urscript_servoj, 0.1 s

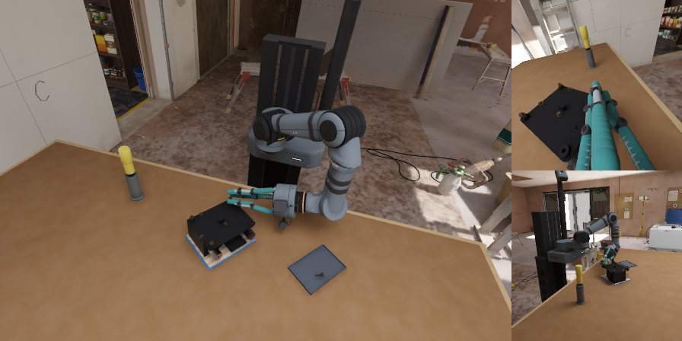R joints -2 -47 55 123 -72 98 118, 420 -59 106, 2 -98 -19, -86 -11 50, 20. Torso joints 638. Base. Camera 998 124 704, -76 -16 -63, -26 96 8
servoj([-0.0333, -0.8159, 0.9604, 2.1387, -1.2520, 1.7021, 2.0626])
rq_move(216)
set_torso([0.638])
set_base([0.000, 0.000, 0.0000])

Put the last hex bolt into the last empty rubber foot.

servoj([-0.0454, -0.8023, 0.8955, 2.1590, -1.2601, 1.7294, 1.9957])
